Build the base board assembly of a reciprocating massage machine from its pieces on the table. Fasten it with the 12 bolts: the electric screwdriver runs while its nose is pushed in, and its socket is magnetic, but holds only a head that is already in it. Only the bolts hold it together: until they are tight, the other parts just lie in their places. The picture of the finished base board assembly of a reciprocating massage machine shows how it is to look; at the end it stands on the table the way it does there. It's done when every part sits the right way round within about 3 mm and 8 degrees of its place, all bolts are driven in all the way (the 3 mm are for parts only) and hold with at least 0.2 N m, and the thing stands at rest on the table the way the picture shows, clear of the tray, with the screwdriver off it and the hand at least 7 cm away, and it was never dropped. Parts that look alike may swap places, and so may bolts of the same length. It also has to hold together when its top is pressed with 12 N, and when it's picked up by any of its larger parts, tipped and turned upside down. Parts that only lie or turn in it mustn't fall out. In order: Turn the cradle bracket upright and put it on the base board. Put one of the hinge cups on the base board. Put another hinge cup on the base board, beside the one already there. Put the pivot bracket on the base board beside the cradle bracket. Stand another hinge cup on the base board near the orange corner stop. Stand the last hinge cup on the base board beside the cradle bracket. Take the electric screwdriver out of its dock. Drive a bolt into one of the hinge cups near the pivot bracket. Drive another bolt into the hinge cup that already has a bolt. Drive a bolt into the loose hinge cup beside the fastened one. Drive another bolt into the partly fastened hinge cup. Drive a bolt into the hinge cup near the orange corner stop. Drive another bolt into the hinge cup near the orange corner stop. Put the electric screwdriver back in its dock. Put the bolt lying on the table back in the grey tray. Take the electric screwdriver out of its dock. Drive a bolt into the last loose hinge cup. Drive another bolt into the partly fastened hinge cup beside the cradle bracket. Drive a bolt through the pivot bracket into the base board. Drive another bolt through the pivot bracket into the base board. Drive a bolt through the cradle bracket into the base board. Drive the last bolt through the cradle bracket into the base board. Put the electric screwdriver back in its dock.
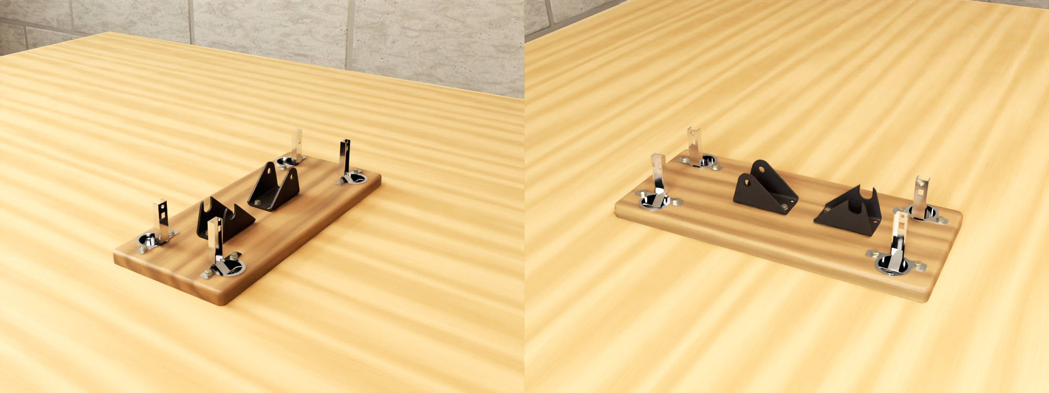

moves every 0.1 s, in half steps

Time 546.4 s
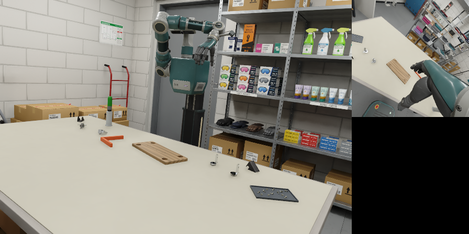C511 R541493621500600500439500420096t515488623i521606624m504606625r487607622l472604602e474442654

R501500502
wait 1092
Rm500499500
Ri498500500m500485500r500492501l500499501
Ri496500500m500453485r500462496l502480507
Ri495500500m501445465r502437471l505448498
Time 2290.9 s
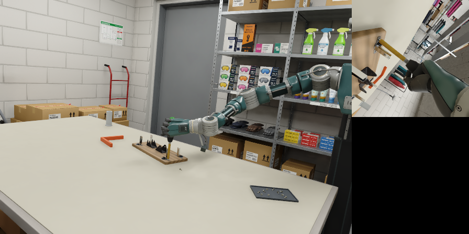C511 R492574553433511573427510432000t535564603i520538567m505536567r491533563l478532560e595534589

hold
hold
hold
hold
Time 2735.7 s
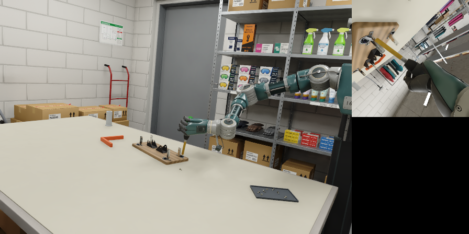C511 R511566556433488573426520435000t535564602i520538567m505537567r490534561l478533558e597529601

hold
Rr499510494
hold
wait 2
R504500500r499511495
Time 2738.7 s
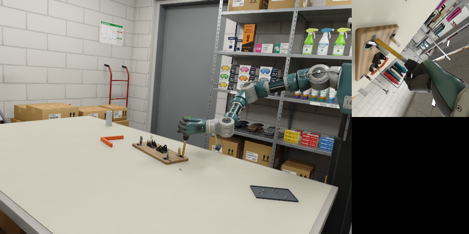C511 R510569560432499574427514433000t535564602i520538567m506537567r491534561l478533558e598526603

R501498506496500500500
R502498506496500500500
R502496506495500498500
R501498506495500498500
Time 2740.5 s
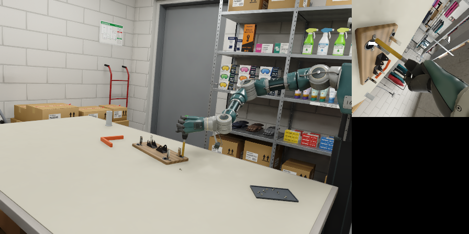C511 R508571564432509573428510432000t535564602i520538567m505537567r491534561l478533558e598523607

hold
hold
Rm500507493
Rr499511495
hold
hold
hold
hold
hold
Rl501507490
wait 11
Rl500507490
hold
Rm500507493
hold
hold
hold
hold
hold
hold
hold
R503500501
hold
R504502500
R504502500
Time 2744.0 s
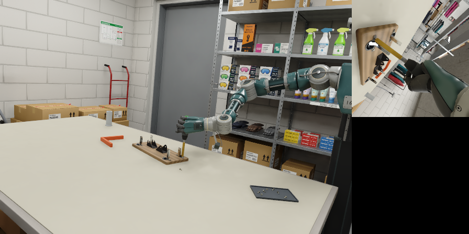C511 R508571564432509573428510432000t535564602i520538567m506537567r491534561l478533558e598523607

R504504498500500500500
R504508498
R504510498503500501500
hold
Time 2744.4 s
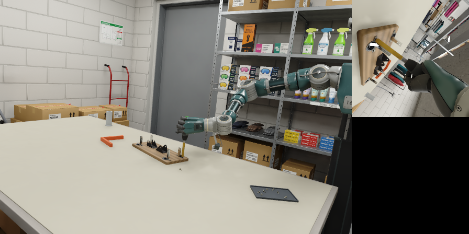C511 R509572564432509573427509432000t535564602i520538567m506537567r491534561l478533558e598524606

hold
R503506501
hold
hold
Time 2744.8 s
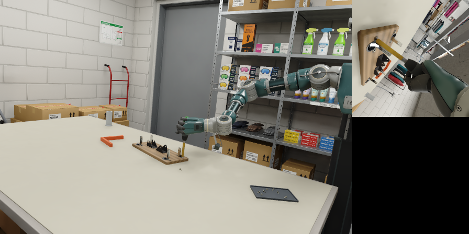C511 R509572564432509573427509432000t535564602i520538567m506537567r491534561l478533558e598524606

R504506500
hold
R504506500
hold
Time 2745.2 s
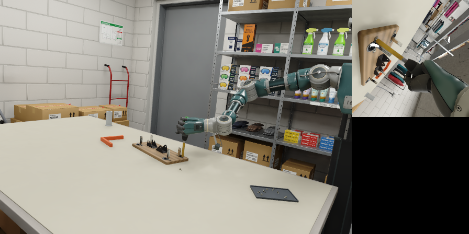C511 R509572564432509573428509432000t535564602i520538567m506537567r491534561l478533558e598524606

R504508500i500509489
hold
hold
hold
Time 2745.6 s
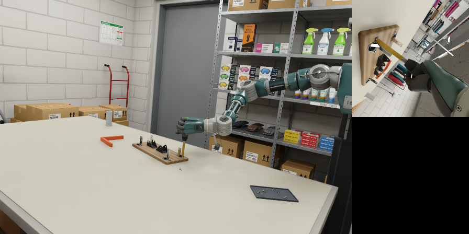C511 R509573564432509573427509432000t535564602i520538567m506537567r491534561l478533558e598524606

hold
R504508500
hold
hold
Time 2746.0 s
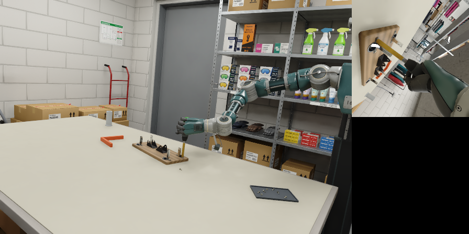C511 R509573564432509573427509432000t535564602i520538567m506537567r491534561l478533558e598524606

hold
hold
R504508500
Ri501508489
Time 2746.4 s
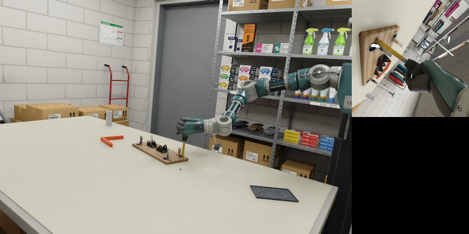C511 R509573564432509573427509432000t535564602i520538567m506537567r491534561l478533558e598524606

hold
hold
R504508500
hold
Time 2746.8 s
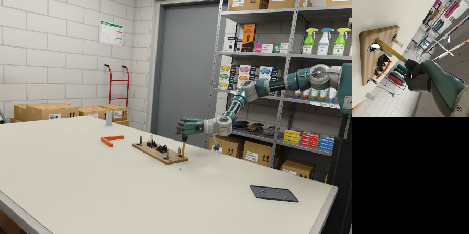C511 R509573564432509573427509432000t535564602i520538567m506537567r491534561l478533558e598524606

hold
hold
hold
hold
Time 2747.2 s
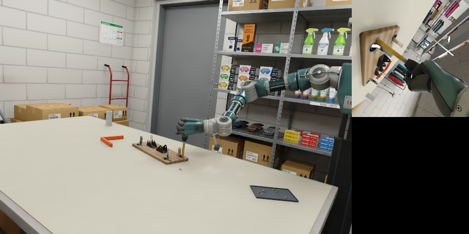C511 R509573564432509573428509432000t535564602i520538567m506537567r491534561l478533558e598524606

Rr499511495l501507491
hold
hold
hold
hold
hold
Ri501508489
hold
hold
Rl500507490
Rr498511495
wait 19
Rr499511495
hold
hold
hold
hold
hold
hold
hold
hold
hold
hold
Ri500508488
Rm499507493
hold
hold
hold
hold
hold
hold
hold
Ri501508489
hold
Rm500507493
hold
hold
hold
hold
hold
hold
hold
hold
hold
Rm500507493
hold
hold
hold
hold
hold
hold
hold
hold
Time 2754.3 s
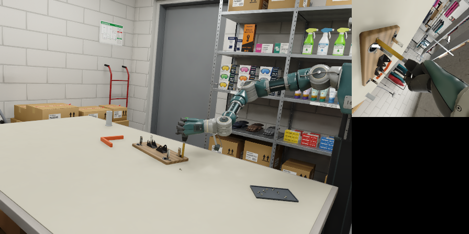C511 R509573564433509573427509432000t535564602i520538567m505537567r491534561l478533558e598525606

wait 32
Rl500507489
hold
hold
hold
hold
hold
Rl501507490
hold
hold
hold
hold
Rr498511495
hold
hold
hold
hold
hold
hold
hold
Rl500507491
hold
hold
hold
hold
hold
Rr499511495
hold
hold
hold
hold
hold
hold
hold
R504504500
R504502500
R504498498
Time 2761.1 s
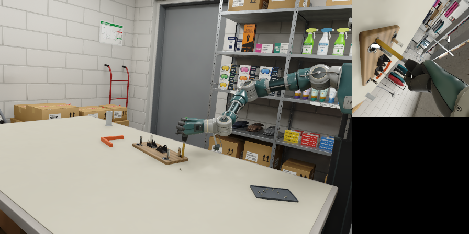C511 R509573564432509573427509432000t535564602i520538567m505537567r491534561l478533558e598524606

R507494491508500503500
R513492479518500507500
R517490469527500512500
R519492464532500515500
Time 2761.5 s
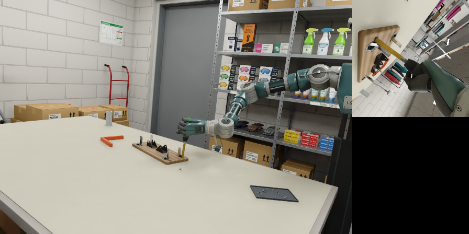C511 R510571560432498574427513433000t535564602i520538567m505537567r491534561l478533558e598528603

R520492459534500514500
R520494461531500513500
R518492466527500512500
R512480477517500508500
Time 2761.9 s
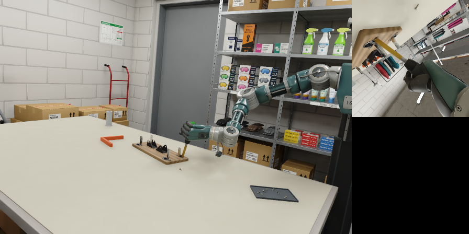C511 R513569553433477571425521437000t535564602i520538567m505537567r491534561l478533558e598535596

R508462488508498503500
R504448498502496499500e489466515
R502442499498494496500
R509446492498492494500
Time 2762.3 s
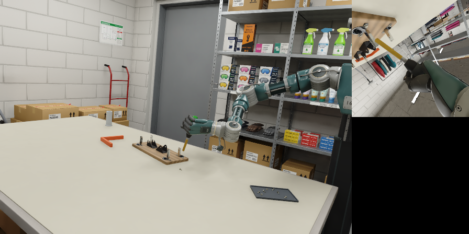C511 R514559550432472568427523436000t535564602i520538567m506537567r491534561l478533558e596529599

R521458478495490493500
R537476458494484492500
R550494440493480490500
R560504431493480488500l501508490
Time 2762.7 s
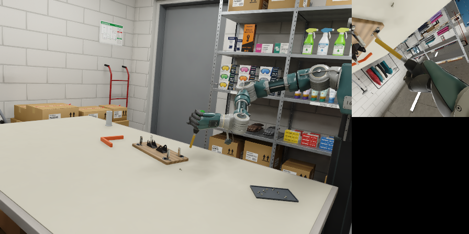C511 R519554543424478561435525428000t535564602i520538567m506537567r491534561l478533558e596525601

R562506426491480489500
R562508426492478491500
R563508428492478491500
R565508427492478491500
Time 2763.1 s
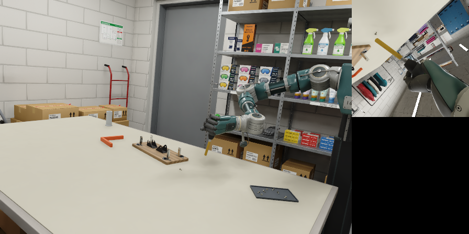C511 R534557524413489548451525416000t535564602i520538567m506537567r491534561l478533558e596529598

R564508425492478491500e499520477
R565510427492478491500
R563508428490478491500
R563510428490478491500l500507491
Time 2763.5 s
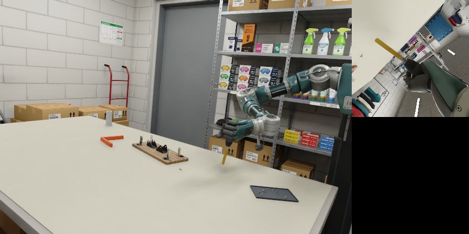C511 R547560507406498533467522408000t535564602i520538567m506537567r491534561l478533558e597535593

R564510430491478493500
R561510433491478493500
R557508435491478495500e503518471
R556506437491480495500
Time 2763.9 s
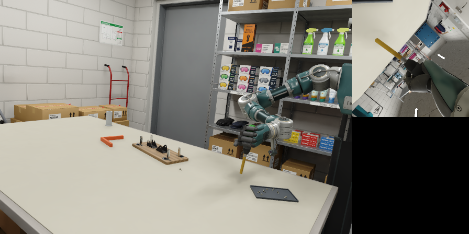C511 R560563492402504517484517403000t535564602i520538567m506537567r491534561l478533558e598541586

R554508438493482494500
R552512443493482494500l500507491
R544516451491482495500
R530524468492484497500
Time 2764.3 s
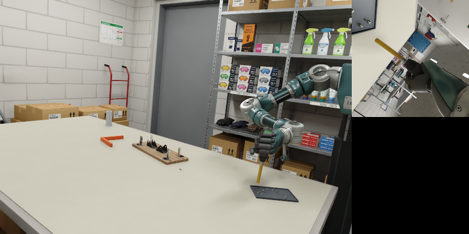C511 R570566479400508503498512401000t535564602i520538567m506537567r491534561l478533558e600546580

R517530484495488498500
R507526497497492497500
R504518500r498511496
hold
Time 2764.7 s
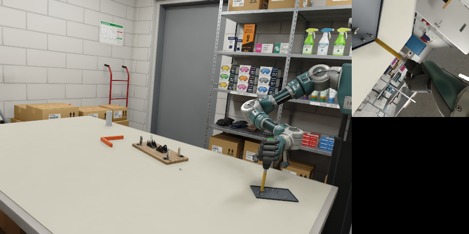C511 R572571476400509497504509400000t535564602i520538567m506537567r491534561l478533558e601548580

hold
R503498501500498500500
hold
Rr499511495
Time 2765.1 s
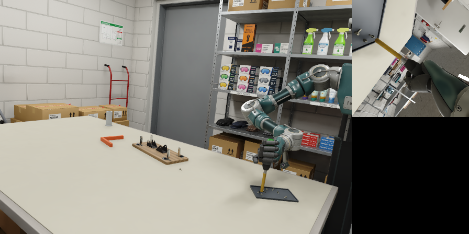C511 R572572476400509496505509401000t535564602i520538567m506537567r490534561l478533558e601548581

hold
R502498499501500497500
hold
hold
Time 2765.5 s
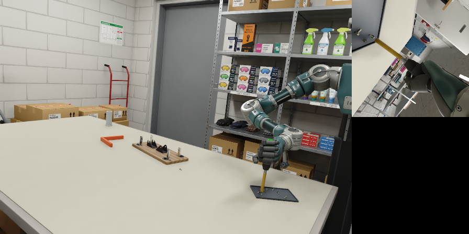C511 R572572476401510496505509401000t535564602i520538567m506537567r491534561l478533558e601548581

hold
hold
hold
Rm500508494
hold
hold
Ri501508488
Rm500507493
hold
hold
hold
hold
Rm499507493
hold
hold
hold
hold
hold
hold
hold
hold
hold
hold
hold
Rm500507493
hold
hold
Ri500508489
hold
Rl500507490
hold
hold
hold
hold
hold
hold
hold
Rr498510495
hold
hold
hold
hold
hold
Ri501508489r499511495
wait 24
Rl501507491
hold
hold
hold
hold
hold
Rr499511496
hold
Rl500507491
hold
hold
hold
hold
hold
hold
hold
hold
hold
hold
hold
hold
Rr498511495
hold
hold
hold
hold
hold
hold
hold
hold
hold
hold
hold
hold
hold
hold
hold
hold
hold
hold
Ri500508488
hold
Rl500507491
hold
hold
Rm499507492
hold
hold
hold
Ri501508489
Rm500507493
hold
hold
hold
hold
R503500501
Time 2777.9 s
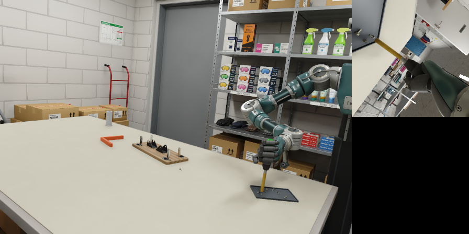C511 R572572476401510496505509401000t535564602i520538567m505537567r490534561l477533558e601548581

R504504498r499510495
R504508498498500501500
R503510501
R503506501m500508493
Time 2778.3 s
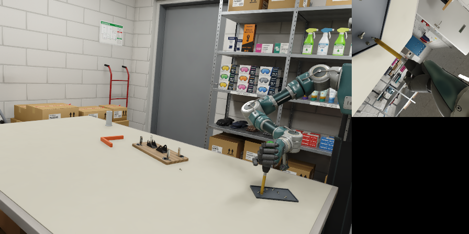C511 R572574476400509496505509400000t535564602i520538567m505537567r491534561l477533558e602549581

R503502501
hold
Rr499511495
hold
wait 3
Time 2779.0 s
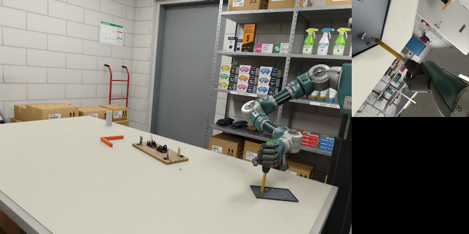C511 R572574476401509496505508400000t535564602i520538567m506537567r491534561l477533558e602549581

hold
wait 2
Rl500507490
hold
Rm499508494
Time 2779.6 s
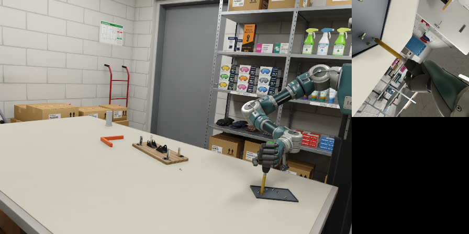C511 R572574476401510496505509400000t535564602i520538567m506537567r491534561l477533558e602549581

hold
hold
Rl501507491
hold
Rm500507493r498511496
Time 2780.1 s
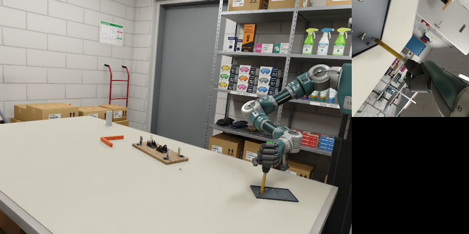C511 R572574476401510496505509400000t535564602i520538567m505537567r491534561l478533558e602549581

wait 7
Rl500507491
hold
hold
hold
hold
hold
hold
R506500499
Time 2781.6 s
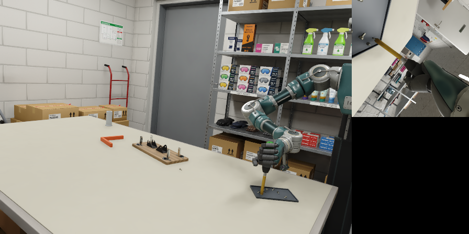C511 R572574476401510496505509400000t535564602i520538567m505537567r490534561l478533558e602549581

R513500499r499511495
R521500498
R528500499e501502493
R532500499
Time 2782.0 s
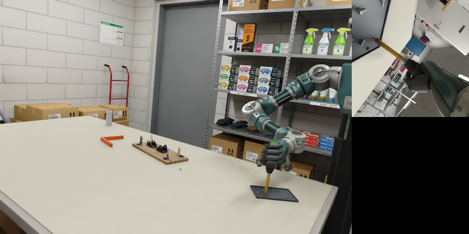C511 R576574476401510496505509400000t535564602i520538567m505537567r491534561l478533558e602550580

R533500501
R534500503
R534500503
R533500506
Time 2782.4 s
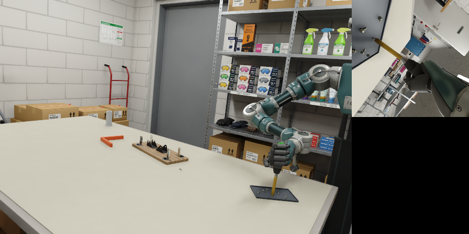C511 R583574476401510496505508400000t535564602i520538567m505537567r491534561l478533558e604552579

R532500508
R533500510
R531500511
R529500512
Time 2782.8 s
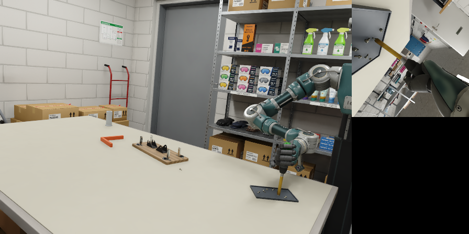C511 R588574478401510496505508400000t535564602i520538567m505537567r491534561l478533558e605553580

R530500513m500507493
R529500516
R528500519500498500500
R526500521
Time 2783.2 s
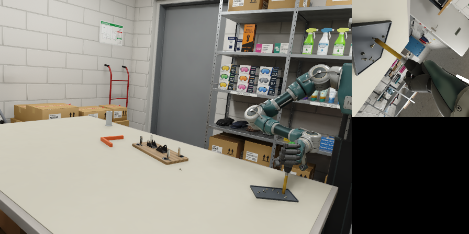C511 R594574482401510495506508400000t535564602i520538567m506537567r491534561l478533558e607555582

R526500521
R524500520
R522498521
R520498522e498496510
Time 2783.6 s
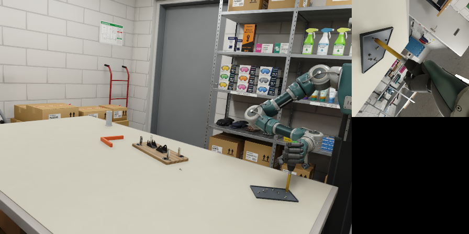C511 R599574487401510495506508400000t535564602i520538567m506537567r491534561l478533558e608555584

R519498520
R515500515
R513500510
R509500507
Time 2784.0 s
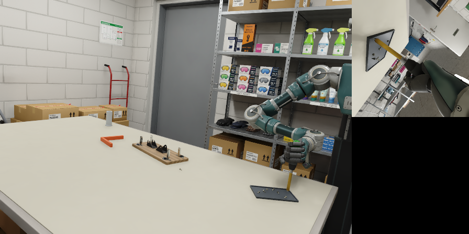C511 R601574490401510495505508400000t535564602i520538567m506537567r491534561l478533558e608555586

R509498505
R508498503
R507496501m500507492
R506492499502498499500
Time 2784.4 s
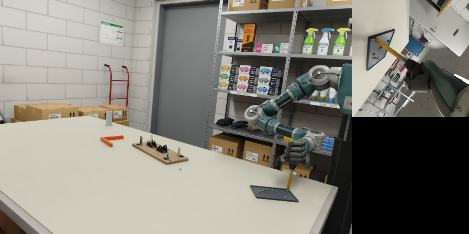C511 R602574490401509495505508400000t535564602i520538567m506537567r491534561l478533558e608555586

R506488498504498498500
R498480490508498494500
R494474481514496492500m500507493r498510495
R488482466525494487500
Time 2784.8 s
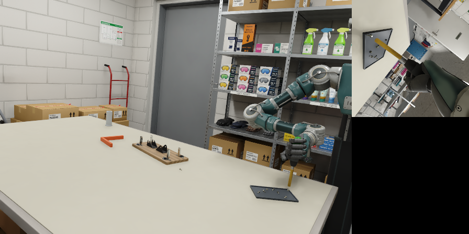C511 R601570487401514494508517402000t535564602i520538567m506537567r490534561l478533558e606554585

R482496453533490481500
R480512443541488478500
R480524443542488476500
R482530447543488473500
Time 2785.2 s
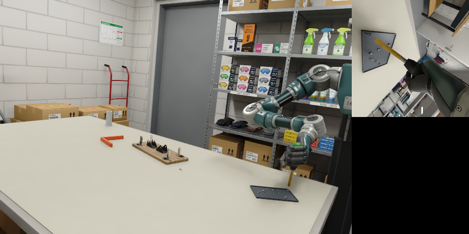C511 R597574476404528493519540410000t535564602i520538567m506537567r490534561l478533558e602551573

R482536451542488471500e484476442
R483542455542488471500
R486548456541490469500
R490550461541490468500i500508489
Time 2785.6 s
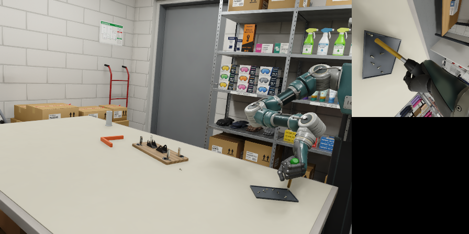C511 R592586465414551499538563432000t535564602i520538567m506537567r490534561l478533558e600547559

R491552465539492468500m499508493r499511496
R495552474534494473500
R497550482527494478500
R499536492519496483500
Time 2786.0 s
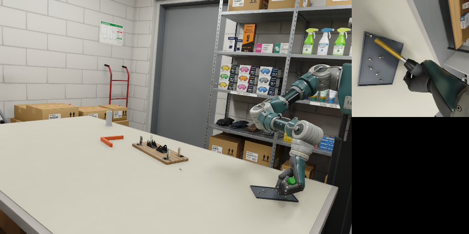C511 R591599460425565510553569451000t535564602i520538567m505537567r491534561l478533558e603546546

R501522497509498492500
R504508498503498497500
hold
R503498501
hold
Ri501508489
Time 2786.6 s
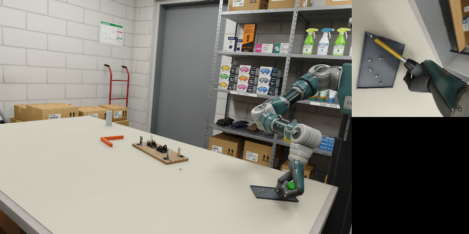C511 R591601460426567511555569453000t535564602i520538567m505537567r490534561l478533558e604547544

hold
hold
hold
hold
hold
hold
hold
hold
Rm500508493
hold
hold
hold
hold
Rr498510495
hold
hold
hold
hold
Rr499511495
hold
hold
hold
hold
hold
hold
hold
hold
hold
hold
hold
Rr499511496
hold
hold
hold
hold
hold
hold
Ri501508488
hold
hold
hold
Rr498511495
hold
hold
hold
hold
hold
hold
hold
Ri500508488
hold
hold
hold
hold
hold
hold
hold
hold
hold
hold
hold
hold
hold
Rr499511496
hold
hold
hold
hold
hold
hold
Ri501508488l501507491
hold
hold
hold
hold
hold
hold
Rl500507491
hold
hold
hold
hold
hold
hold
Rr498511495
hold
hold
hold
hold
Rr499511495
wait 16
Rm499507493
hold
Ri500508489
hold
Rr498511496
hold
hold
Rm500507493
hold
hold
Rr499511496
hold
Ri501508488
hold
hold
Rr499511495
hold
hold
hold
hold
hold
Rl500507491
Rm500508493
hold
hold
hold
hold
hold
hold
hold
hold
hold
Rr498511496
hold
hold
hold
hold
hold
hold
Ri501508489
hold
Rr499511495
hold
hold
hold
hold
hold
R503498501500502500500
R503498503504504505500
